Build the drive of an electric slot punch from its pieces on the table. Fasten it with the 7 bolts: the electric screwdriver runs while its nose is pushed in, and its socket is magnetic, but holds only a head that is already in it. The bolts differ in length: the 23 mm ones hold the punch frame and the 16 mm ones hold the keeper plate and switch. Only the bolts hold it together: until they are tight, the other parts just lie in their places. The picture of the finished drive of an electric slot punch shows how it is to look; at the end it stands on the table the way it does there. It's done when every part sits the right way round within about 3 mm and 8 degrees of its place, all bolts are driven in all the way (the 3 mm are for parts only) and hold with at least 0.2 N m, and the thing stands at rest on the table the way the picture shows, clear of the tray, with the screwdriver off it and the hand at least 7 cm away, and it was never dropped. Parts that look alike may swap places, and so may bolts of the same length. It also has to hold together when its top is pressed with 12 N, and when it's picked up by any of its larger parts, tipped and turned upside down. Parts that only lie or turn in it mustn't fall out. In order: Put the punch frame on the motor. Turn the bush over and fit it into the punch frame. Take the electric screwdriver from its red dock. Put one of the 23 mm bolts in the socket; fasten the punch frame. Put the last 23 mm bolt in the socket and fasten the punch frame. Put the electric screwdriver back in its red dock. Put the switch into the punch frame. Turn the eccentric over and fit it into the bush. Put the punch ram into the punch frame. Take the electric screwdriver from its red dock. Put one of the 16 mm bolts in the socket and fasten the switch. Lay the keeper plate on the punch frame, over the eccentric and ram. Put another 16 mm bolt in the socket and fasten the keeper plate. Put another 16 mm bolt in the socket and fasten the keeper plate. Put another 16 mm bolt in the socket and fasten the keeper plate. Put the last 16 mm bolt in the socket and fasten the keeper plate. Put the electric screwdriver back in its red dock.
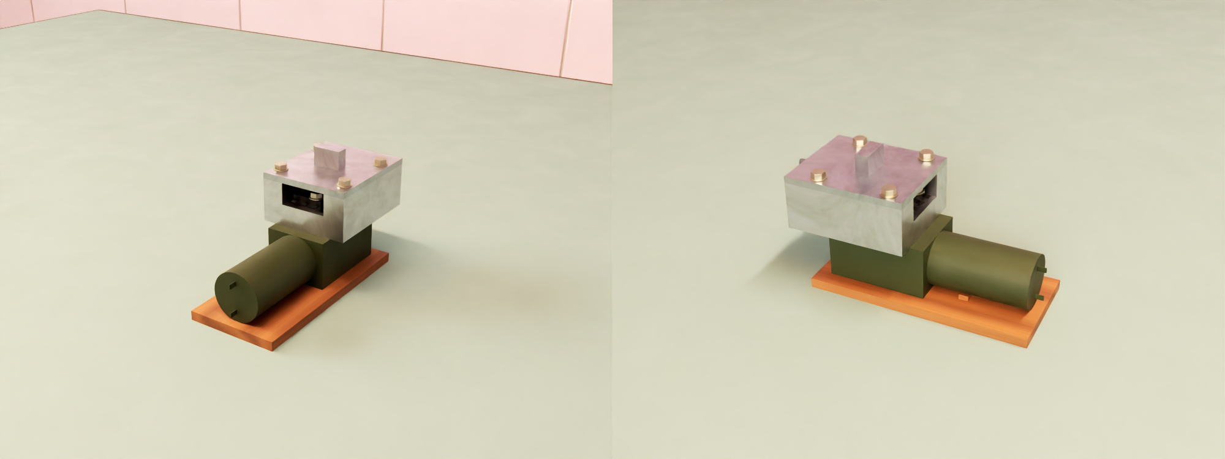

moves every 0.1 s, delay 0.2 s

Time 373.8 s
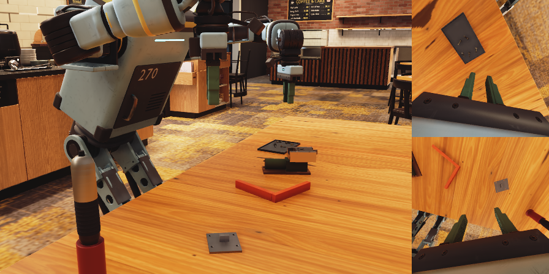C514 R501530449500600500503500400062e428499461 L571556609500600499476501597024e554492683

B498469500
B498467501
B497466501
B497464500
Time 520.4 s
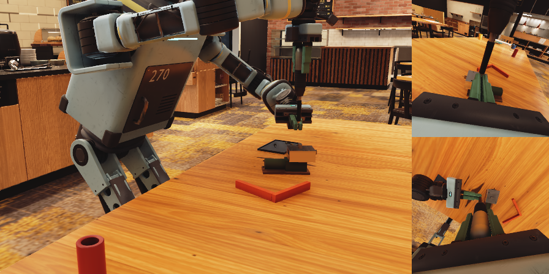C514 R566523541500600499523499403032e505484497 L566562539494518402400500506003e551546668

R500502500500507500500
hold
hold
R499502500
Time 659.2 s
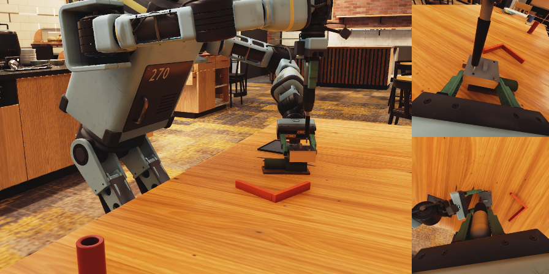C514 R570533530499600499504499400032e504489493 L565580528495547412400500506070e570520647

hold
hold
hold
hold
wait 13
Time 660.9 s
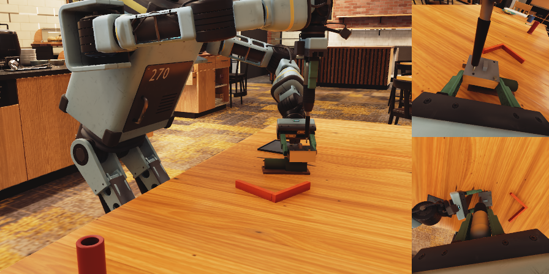C514 R570533530499600499504499400032e504489493 L565580528495547412400500506070e570520647

hold
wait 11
R499501501
R498503501
R499504501
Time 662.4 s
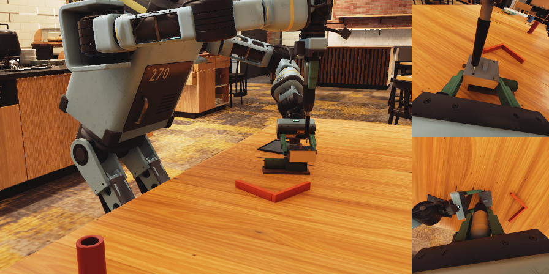C514 R570533530499600499504499400032e504489493 L565580528495547412400500506070e570520647

R500504501
R500504501
R499502500
R499501500
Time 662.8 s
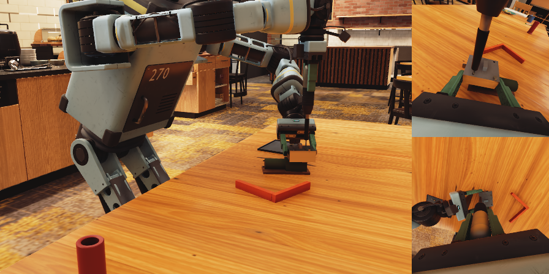C514 R570535531499600499504499400032e504490493 L565580528495547412400500506070e570520647

hold
R500502500
hold
hold
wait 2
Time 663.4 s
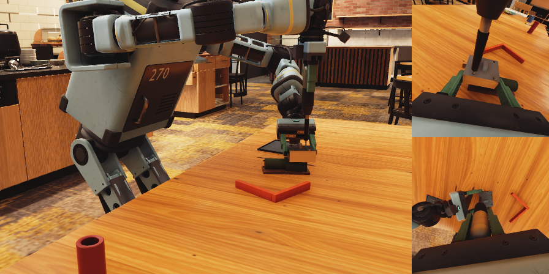C514 R570535531500600499504499400032e504491493 L565580528495547412400500506070e570520646

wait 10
R500501500
hold
R500499500
hold
R501499500
R501500500
hold
hold
R499500500
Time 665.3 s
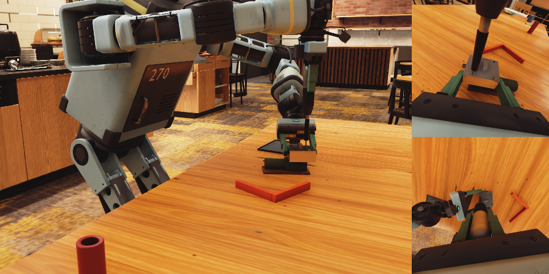C514 R570535531499600499504499400032e504491493 L565580528495547412400500506070e570520647

R498500500
R498500499
R499500498
R500500498
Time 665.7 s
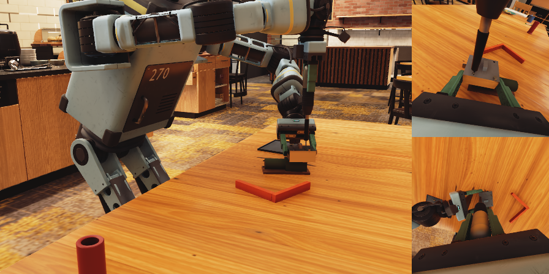C514 R569535531500600499504499400032e504491492 L565580528495547412400500506070e570520647

R501500499
R502499500
R502499501
hold
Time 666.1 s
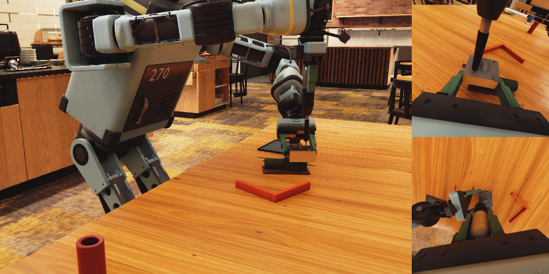C514 R570535530499600500504500400032e504491492 L565580528495547412400500506070e570520647

R499499501
hold
R499500499
hold
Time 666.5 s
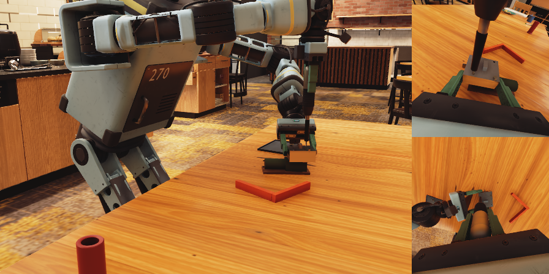C514 R570535531499600499504499400032e504491493 L565580528495547412400500506070e570520647

R499500500e499497500
Le498503501
R500500500
hold
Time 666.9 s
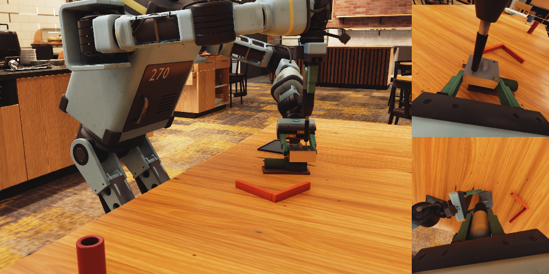C514 R570535530500600499504499400032e504490492 L565580528495547412400500506070e570520646

hold
R499498500500500501500
R499500500
R500503500
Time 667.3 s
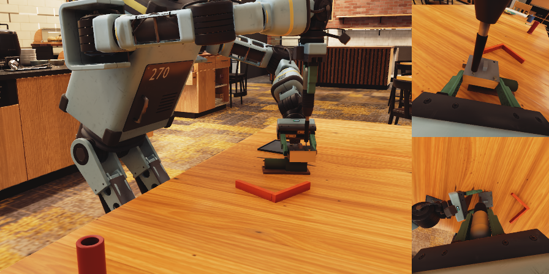C514 R570536530499600500504500400032e504491492 L565580528495547412400500506070e570521647

R500507500
R499508500
R499507500
R499507500
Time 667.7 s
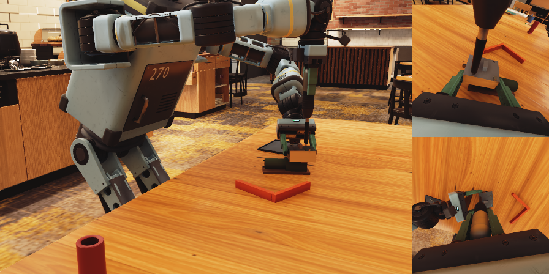C514 R570538530499600500504500400032e504492492 L565580528495547412400500506070e570521647

hold
hold
hold
hold
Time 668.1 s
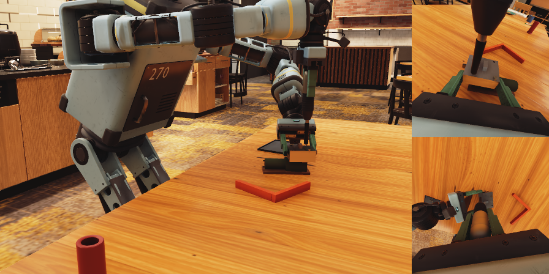C514 R570538530500600499504499400032e504492492 L565580528495547412400500506070e570521647

hold
hold
hold
R499505500
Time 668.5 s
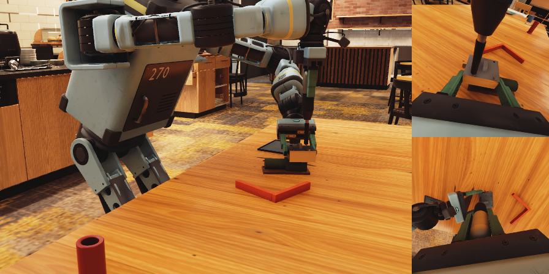C514 R570539530500600500504500400032e504492492 L565580528495547412400500506070e570521647

hold
hold
hold
R499505500
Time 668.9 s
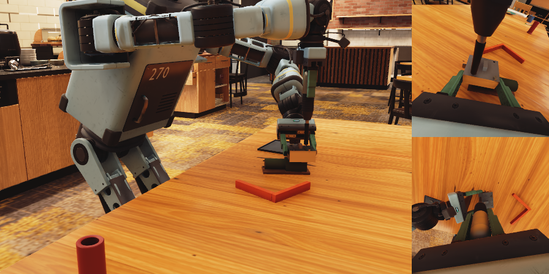C514 R570539530500600499504500400032e504493492 L565580528495547412400500506070e570521647

hold
hold
R499505500
hold
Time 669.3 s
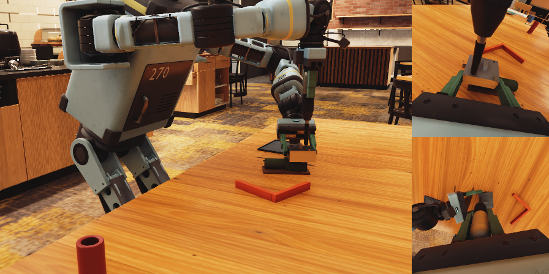C514 R570539530500600499504499400032e504493492 L565580528495547412400500506070e570521647

hold
R499505500
hold
hold
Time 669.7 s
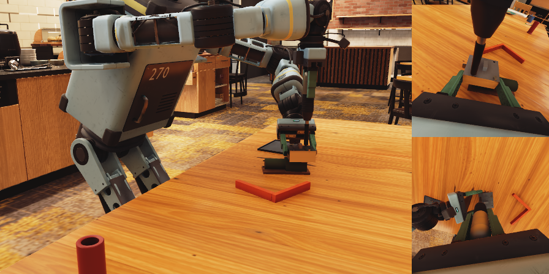C514 R570539530500600499504499400032e504493492 L565580528495547412400500506070e570521647

R499505500
hold
R499505500
hold
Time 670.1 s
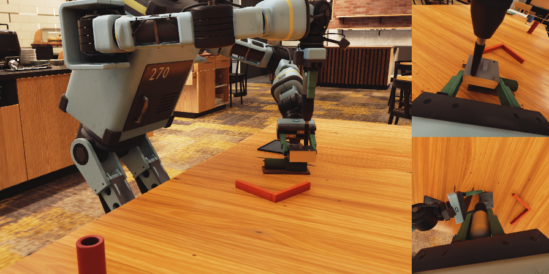C514 R570539530500600499504499400032e504493492 L565580528495547412400500506070e570521647

R499505500
hold
R499505500
hold
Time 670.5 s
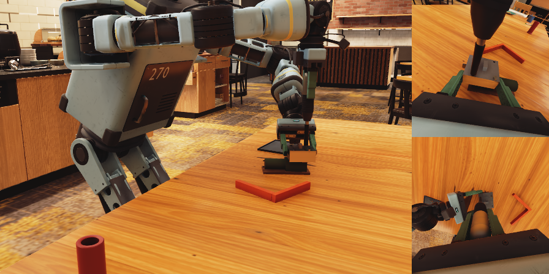C514 R570540530500600499504499400032e504493492 L565580528495547412400500506070e570521647

R499505500
hold
R499505500
hold
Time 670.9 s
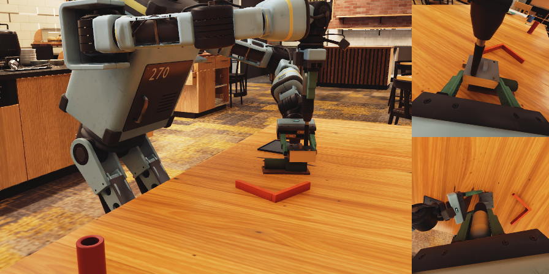C514 R570540531500600499504499400032e504493492 L565580528495547412400500506070e570521647

R499505500
hold
R499505500
hold
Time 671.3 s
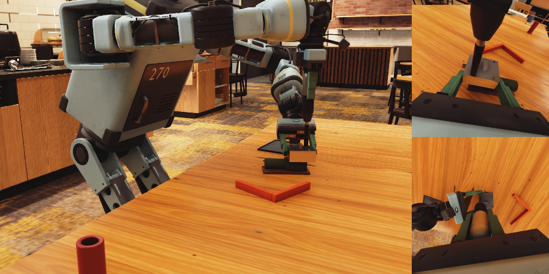C514 R570540530500600499504499400032e504493492 L565580528495547412400500506070e570521647

R499506500
hold
R499505500
hold
hold
hold
hold
hold
hold
hold
hold
hold
hold
hold
R499506500
hold
R499505500
hold
hold
hold
hold
hold
R499506500
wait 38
R499505500
R499504500
R499501500
R499497501
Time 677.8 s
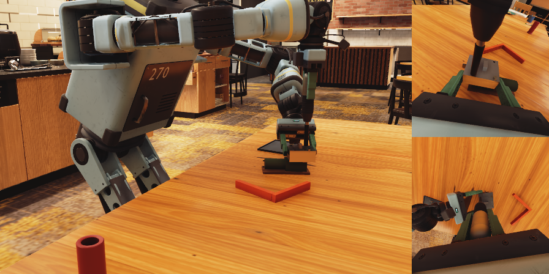C514 R570540531500600499504499400032e504493492 L565580528495547412400500505070e570521647

R500492501500500500500
R500486501 L500500500500500500520
R500476502 L500500501
R499471505 L500500503
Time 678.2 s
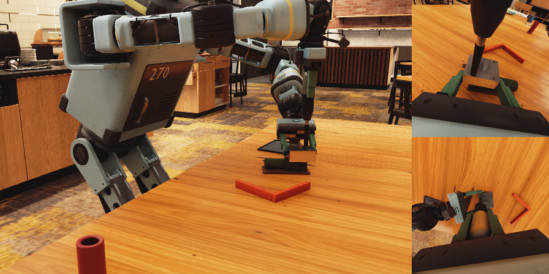C514 R570538531499600499504499400032e504492493 L565580528495547412400500505072e570521647

R496469511 L500496509
R493468516 L501492516500500501500
R492470519 L501490523502497506500
R492473517500500501500e501483510 L501490527504493513460
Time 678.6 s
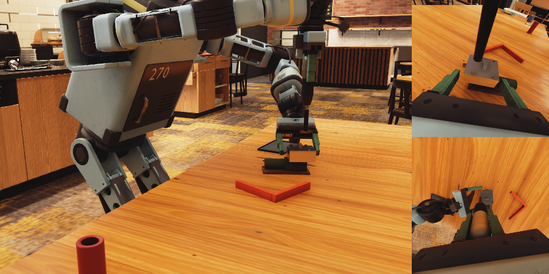C514 R569525534500600499504499400032e504485496 L566578531495547412400500505090e570519651

R495482511 L502493524506485524460
R499491505e499490504 L502498520509478536460
R501496501 L503501517511473541460
L505502516512471541461
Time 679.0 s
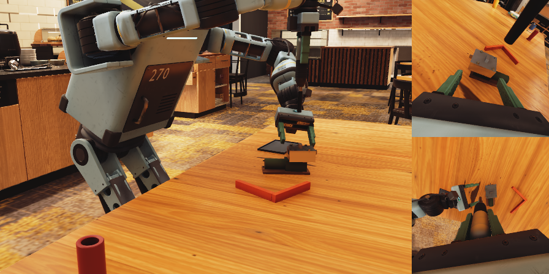C514 R566516540499600499504499400032e505479499 L566575542496552415405472487064e570511658

L502505518512469541500
L502502517511468539500
L502503518511466538500
R499499500 L503502518512464537500
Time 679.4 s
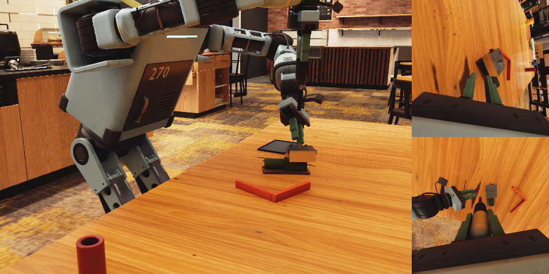C514 R566515540499600500504500400032e505479499 L568576549496565424454431444018e569509663

L503503518512463535500
L502503517511462534500
L503502517511460532500
L503501518511459531500
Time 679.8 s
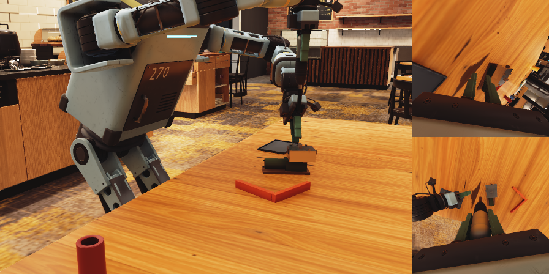C514 R566515540499600499504500400032e505479499 L569577557496576435530439427018e567511667

L503501518511458529500e499496504
L503501518511457528500
L503502518511455526500
L502503519511454525500
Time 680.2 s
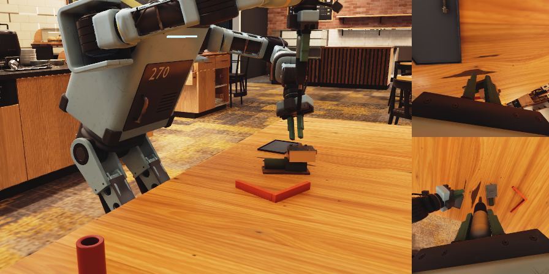C514 R566515540499600500504500400032e505479499 L571577565497585447588477459018e566510669

L503501519511453523500e500496502
L503501519511453521500
L503501519511452518500
L502501519511451517500
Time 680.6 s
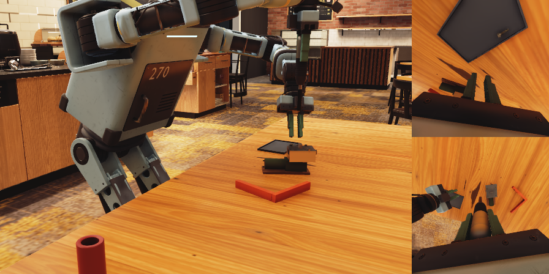C514 R566515540499600500504500400032e505479499 L572578574498592460595514528018e566510671

L503499518510450515500e501496500
L504499518510450514500
L503500518510450512500
L503500518510449509500
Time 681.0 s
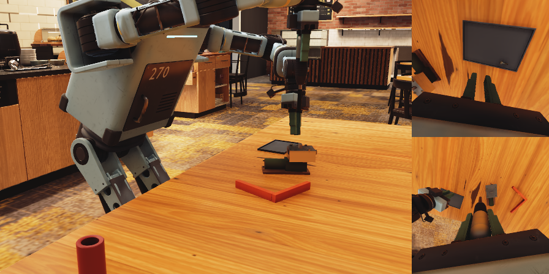C514 R566515540499600500504500400032e505479499 L574578582499597475545523586018e566509671

L503501518510449507500e501497499
L502501518510449506500
L502500517509454504500
L502500515508462502500
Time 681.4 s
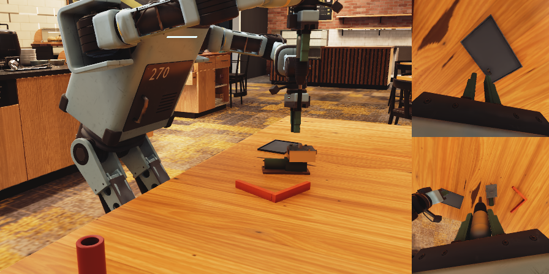C514 R566515540499600500504500400032e505479499 L575578590500599490468510594018e566508671

L502500510505474500500
L501500505503486500500
L500500502501494500500
L500500500500498500500
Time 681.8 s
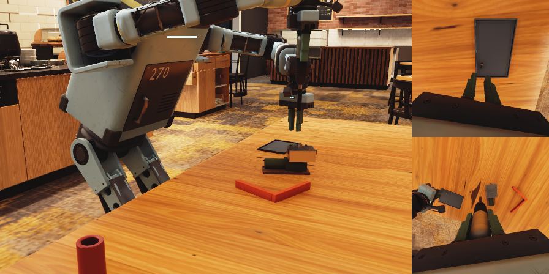C514 R566515540499600500504500400032e505479499 L576578596500600500427500568018e566509671

hold
hold
hold
hold
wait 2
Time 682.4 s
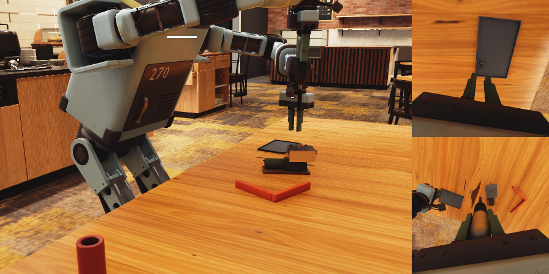C514 R566515540499600500504500400032e505479499 L576578596500600500425500566018e566509671

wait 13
L500501500500500500492
L500503500502500499500
L499505500504500497500
L499510499507499494500e506501485
L498515498511498491500
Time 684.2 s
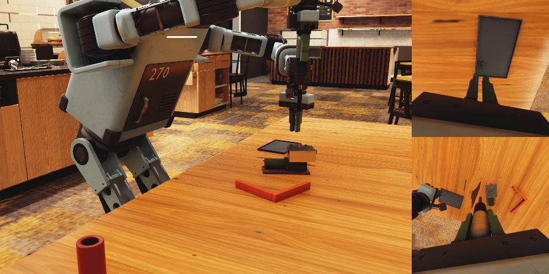C514 R566515540499600499504500400032e505479499 L576579596502600503425499566010e566510669

L498517497513498489500
L496518497513499489500
L497514498508500493500
L498510500
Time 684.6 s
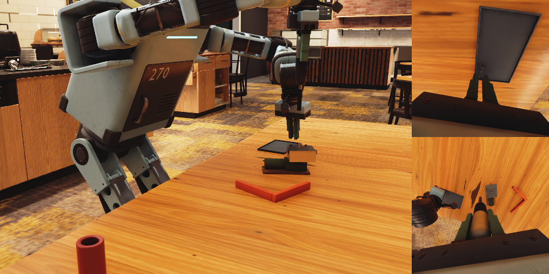C514 R566515540499600499504500400032e505479499 L575586595515597519423499564010e569512661

L499507501
L500504500
hold
hold
